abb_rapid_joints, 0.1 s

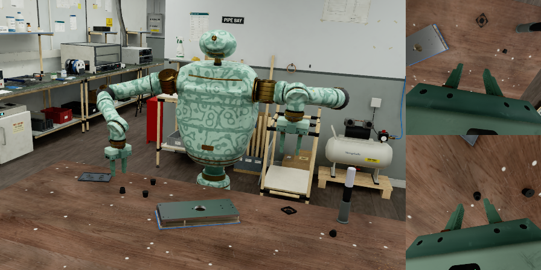R joints 64 68 -83 113 96 -89 8, 390 -336 860, 0 0 -100, -91 42 0, 46. L joints 107 77 -92 114 136 -119 75, 401 388 1077, 0 0 -100, 6 100 0, 47. Torso joints 351. Base. Camera 1757 454 1515, -92 -27 -29, -30 95 5
T_ROB_R: MoveAbsJ [64.3,67.6,-82.9,112.8,95.9,-88.6,8.0], vmax, fine, tool0;
T_ROB_R: g_MoveTo 45.7;
T_ROB_L: MoveAbsJ [107.4,77.0,-92.4,114.2,136.4,-119.2,74.5], vmax, fine, tool0;
T_ROB_L: g_MoveTo 46.8;
Set_torso [351.3];
Set_base [0.0,0.0,0.0];

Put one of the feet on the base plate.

T_ROB_R: MoveAbsJ [61.4,65.6,-83.7,110.8,91.3,-84.9,11.0], vmax, fine, tool0;
T_ROB_L: MoveAbsJ [101.5,80.5,-92.4,111.6,129.0,-112.8,63.2], vmax, fine, tool0;
Set_base [0.0,0.2,0.0];
